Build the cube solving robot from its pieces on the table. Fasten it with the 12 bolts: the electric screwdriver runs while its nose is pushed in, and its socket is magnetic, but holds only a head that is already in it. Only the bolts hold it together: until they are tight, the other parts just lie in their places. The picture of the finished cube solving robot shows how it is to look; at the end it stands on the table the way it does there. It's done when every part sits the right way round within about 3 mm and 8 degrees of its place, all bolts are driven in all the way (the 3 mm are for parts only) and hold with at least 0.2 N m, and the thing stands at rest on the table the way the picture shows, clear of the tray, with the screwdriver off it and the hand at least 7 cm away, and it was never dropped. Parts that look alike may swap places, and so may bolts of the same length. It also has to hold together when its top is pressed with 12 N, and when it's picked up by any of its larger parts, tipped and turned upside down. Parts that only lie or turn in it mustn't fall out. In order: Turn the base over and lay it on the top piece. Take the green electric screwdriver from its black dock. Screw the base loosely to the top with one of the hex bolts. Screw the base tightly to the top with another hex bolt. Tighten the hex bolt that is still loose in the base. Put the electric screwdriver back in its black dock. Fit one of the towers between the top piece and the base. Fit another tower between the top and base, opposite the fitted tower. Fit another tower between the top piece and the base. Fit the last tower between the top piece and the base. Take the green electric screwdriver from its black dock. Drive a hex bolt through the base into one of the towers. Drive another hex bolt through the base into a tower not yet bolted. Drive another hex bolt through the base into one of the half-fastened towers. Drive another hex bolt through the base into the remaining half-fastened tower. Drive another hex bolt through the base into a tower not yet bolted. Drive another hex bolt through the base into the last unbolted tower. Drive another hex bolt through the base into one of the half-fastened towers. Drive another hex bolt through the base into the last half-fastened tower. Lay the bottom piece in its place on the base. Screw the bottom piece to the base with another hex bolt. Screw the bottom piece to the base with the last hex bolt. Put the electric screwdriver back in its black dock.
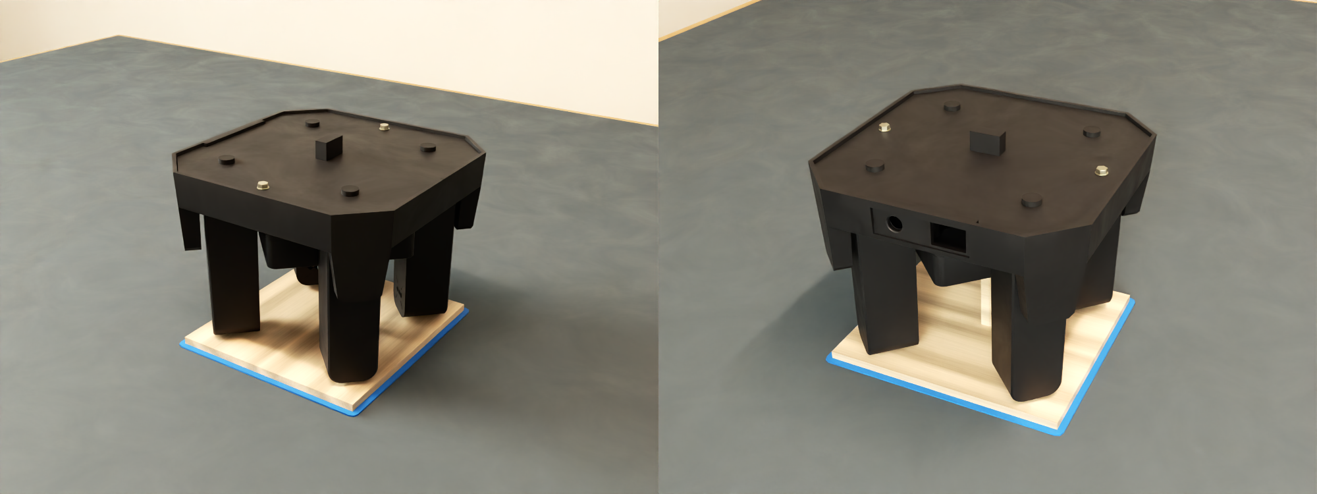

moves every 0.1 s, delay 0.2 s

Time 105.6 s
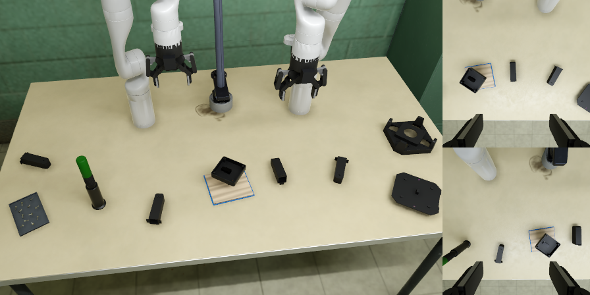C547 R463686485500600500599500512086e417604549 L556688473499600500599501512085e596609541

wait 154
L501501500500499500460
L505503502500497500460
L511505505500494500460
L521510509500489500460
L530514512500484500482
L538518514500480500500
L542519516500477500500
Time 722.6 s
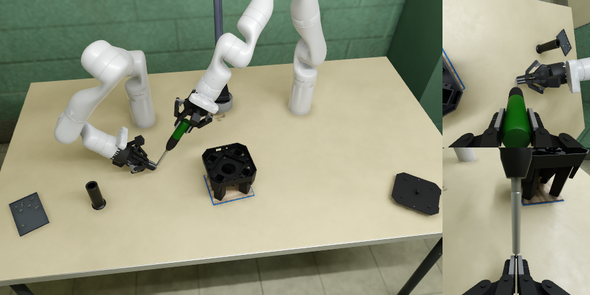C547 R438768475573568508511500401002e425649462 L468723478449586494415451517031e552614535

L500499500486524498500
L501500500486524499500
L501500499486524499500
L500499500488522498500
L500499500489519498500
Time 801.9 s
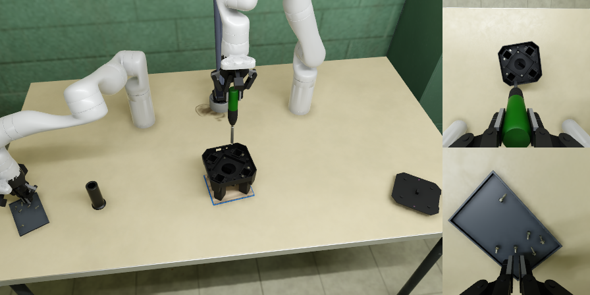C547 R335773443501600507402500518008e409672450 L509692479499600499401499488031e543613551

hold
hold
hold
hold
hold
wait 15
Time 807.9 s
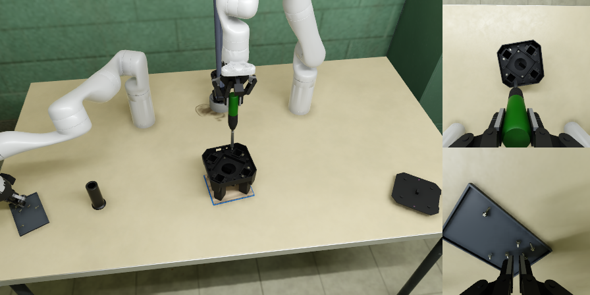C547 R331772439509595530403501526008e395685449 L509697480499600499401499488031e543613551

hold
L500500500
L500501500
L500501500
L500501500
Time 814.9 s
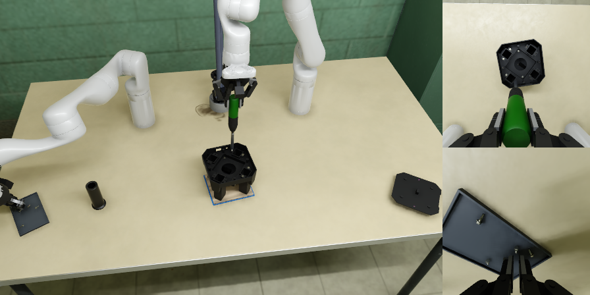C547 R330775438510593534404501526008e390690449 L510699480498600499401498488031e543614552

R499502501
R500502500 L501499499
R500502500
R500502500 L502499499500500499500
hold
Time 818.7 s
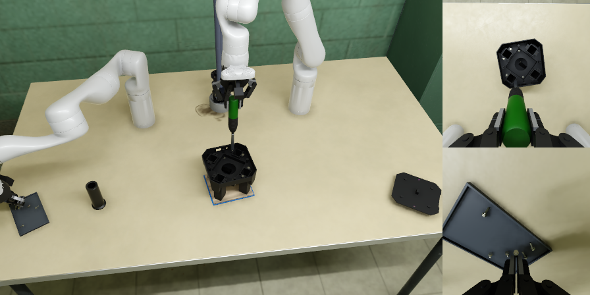C547 R332771439509594533403501524002e394686449 L510700480499600499401499488031e542614552

R531485509491483501500e550457510
R534488510490483501500e545450518 L500501500
R535490510490482500500e538447525
R536492511490482499500 L499500499
R537493511490482499500 L498499499
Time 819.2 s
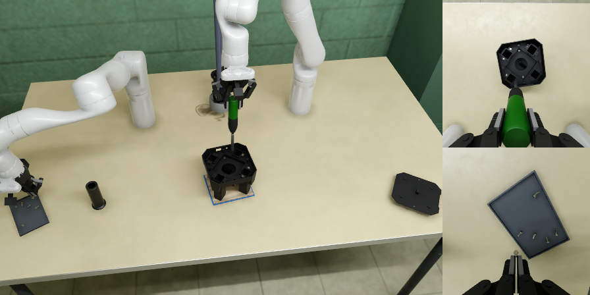C547 R346762443501598518400501496002e418664453 L509701480500600499401500488031e541614551

R540494512489480498500e516448540 L498499499
R545494513488478496500e499438554
R547494514487477494500e485439560 L500500500
R547496514488477493500e475450558 L501500501499500501500
R545499514489478493500e468462552 L502501501
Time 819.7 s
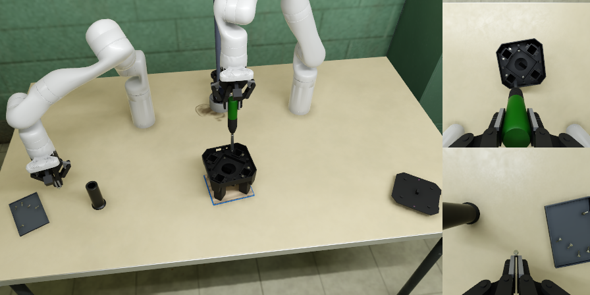C547 R367759450502600498408501460002e427636473 L509701479500600500401500488031e540615551

R544500513490479492500e466473544
R543500513490479491500e465482536
R542500513491479490500e464489527 L500501500500500500500
R543502514492479489500e463496519
R544504515493478487500e461502511
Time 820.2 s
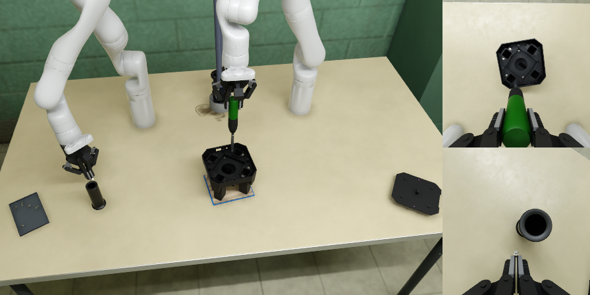C547 R391759458520596482433501426002e411617499 L509701480499600499401499488031e542614551

R546506516493477486500e457508503
R548509516494477485500e455515495
R551511516496476484500
R551512516497475484500e465529471
R546514516498477485500
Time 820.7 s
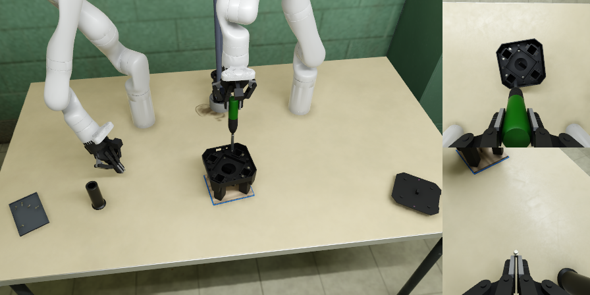C547 R415761467547587485469500405002e391618503 L510701480499600500401499488031e542614551

R539515514499480486500
R528512510501485490500
R516507506501491494500
R507503503
R502502501500499499500
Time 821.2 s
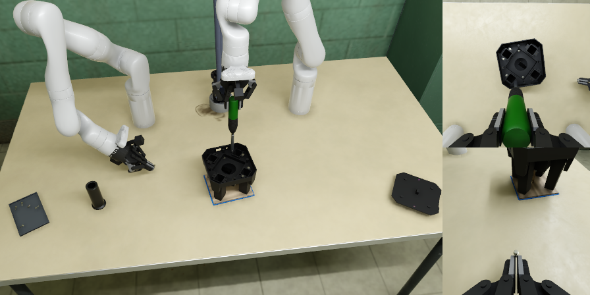C547 R437768475569572506508500400002e379633487 L509701480499600499401499488031e542614551

R500500499
hold
R500500500
hold
hold
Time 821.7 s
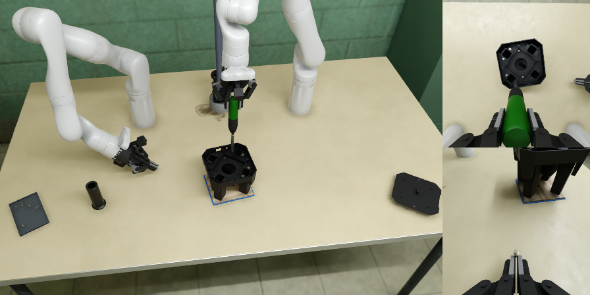C547 R439769475570570509512500401002e379636485 L509701480499600499401499488031e542614551

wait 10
L500503500
L500504500
L500505500
hold
L500504501
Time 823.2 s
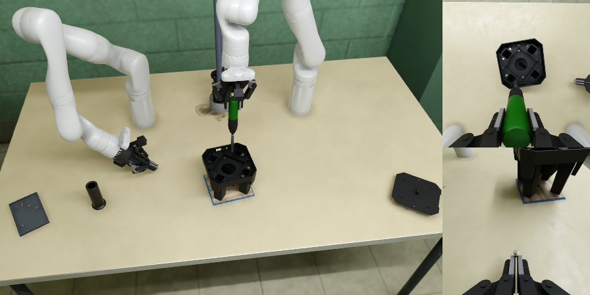C547 R439769475570570509512500401002e379636485 L509701480499600500401499488031e542614551

hold
L500504500
hold
hold
hold
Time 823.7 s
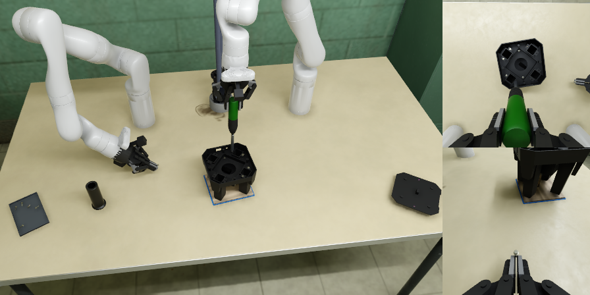C547 R439769475570570509512500401002e379636485 L509702479499600500401499488031e542614551

hold
hold
hold
hold
hold
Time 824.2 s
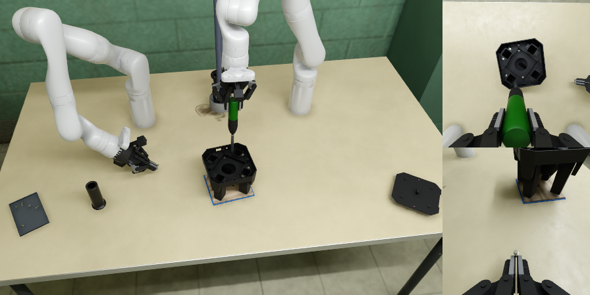C547 R439769475570570509512500401002e379636485 L509702480499600500401499488031e541614551

hold
L500502500
L500500500
L500500501
L500500501
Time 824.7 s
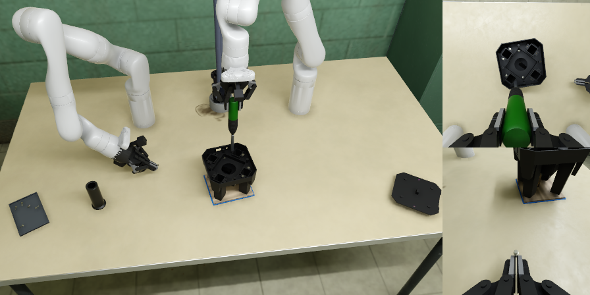C547 R439769475570570509512500401002e379636485 L509702479499600500401499488031e541614551

hold
hold
hold
hold
hold
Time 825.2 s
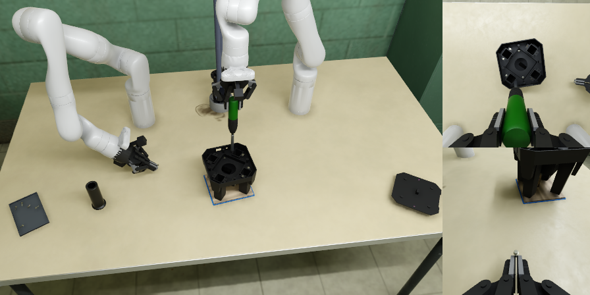C547 R439769475570570509512500401002e379636485 L509701480499600499401499488031e542614552

hold
hold
hold
hold
hold
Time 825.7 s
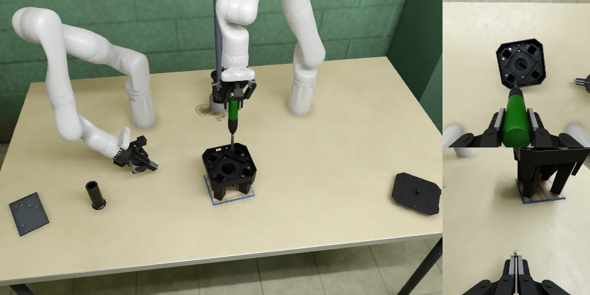C547 R439769475570570509512500401002e379636485 L509701480499600499401499488031e542614552

hold
hold
hold
hold
hold
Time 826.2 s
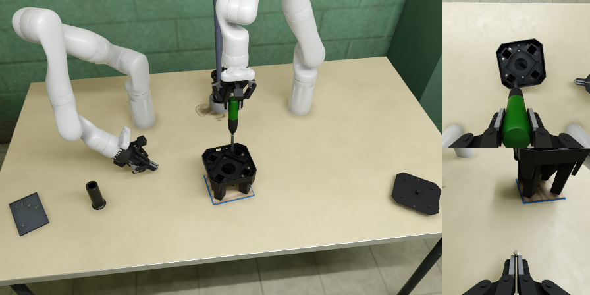C547 R439769475570570509512500401002e379636485 L509701480499600499401499488031e542614552

hold
hold
hold
L500502500
L500503500
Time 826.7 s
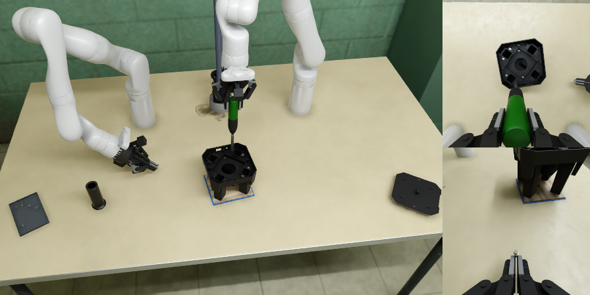C547 R439769475570570509512500401002e379636485 L509701480499600499401499488031e542614552

L500505500
L500505500
L500505500
hold
L500505500
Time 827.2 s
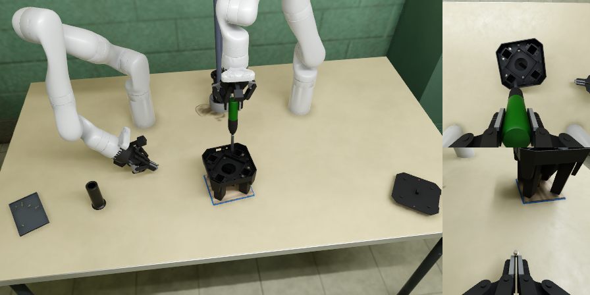C547 R439769475570570509512500401002e379636485 L509702480499600499401499488031e542614551

hold
hold
hold
hold
hold
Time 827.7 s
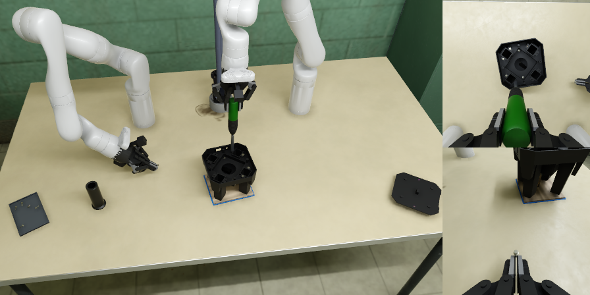C547 R439769475570570509512500401002e379636485 L509702480499600500401499488031e541614551

L500504501
hold
L500505500
hold
hold
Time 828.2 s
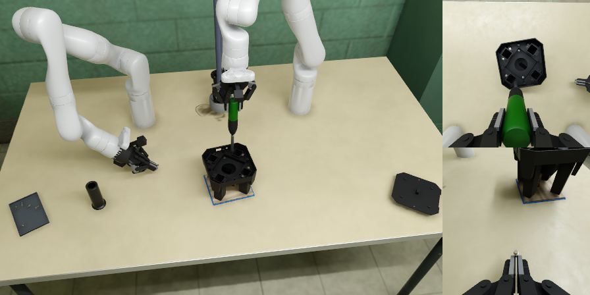C547 R439769475570570509512500401002e379636485 L509703480499600499401499488031e542614552

hold
hold
hold
hold
hold
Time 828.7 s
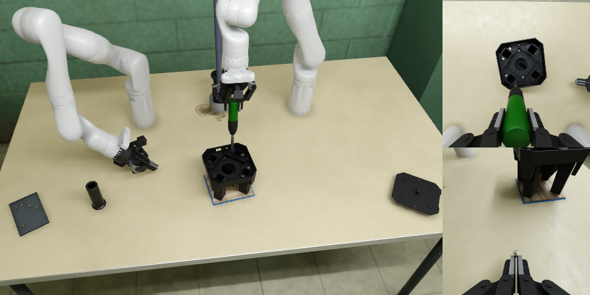C547 R439769475570570509512500401002e379636485 L509703480499600499401499488031e541614551

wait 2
L500503500
L500501500
L500499500
L501499500
L501499500
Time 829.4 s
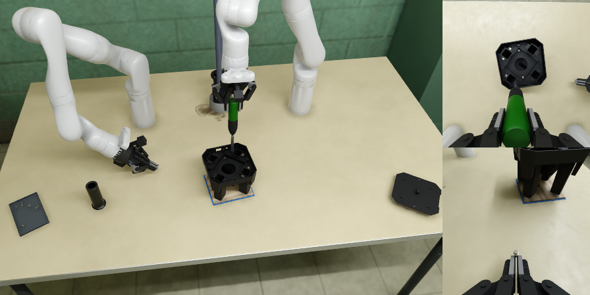C547 R439769475570570509512500401002e379636485 L509702480499600499401499488031e541614551

hold
hold
hold
hold
hold
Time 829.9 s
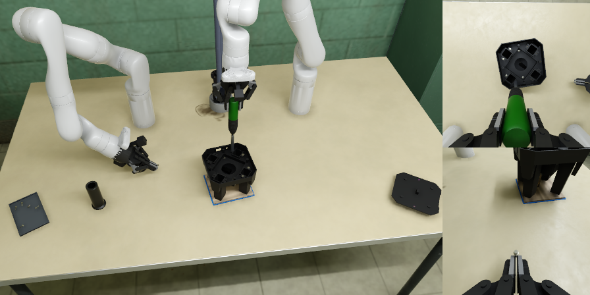C547 R439769475570570509512500401002e379636485 L510702480499600499401499488031e542614551

hold
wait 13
L500500500500498500500
L500500501500495500500
hold
L499499500500498500500
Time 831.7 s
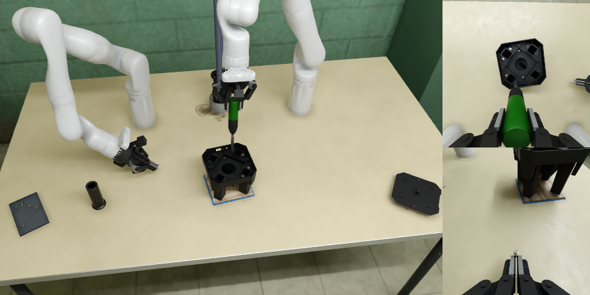C547 R439769475570570509512500401002e379636485 L510702480499600499401499487031e542614551

hold
L500498499
L500497500
L500496500
L500495500
